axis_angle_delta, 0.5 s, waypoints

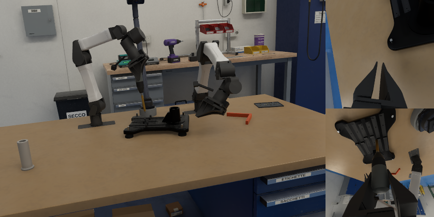R 189 -67 1013, 23 44 -87, -93 37 -6, 37. L 452 146 864, 11 -65 -75, -65 53 -55, 12. Camera 1686 -300 1251, -94 22 -26, 24 97 -6

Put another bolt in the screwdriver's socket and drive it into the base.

right position: -2.9 -0.6 -1.7; rotation: -0.63 0.73 -0.25 8.0; gripper: 2.7
left position: 1.2 10.4 -2.2; rotation: 0.69 -0.72 -0.09 12.4; gripper: 0.7
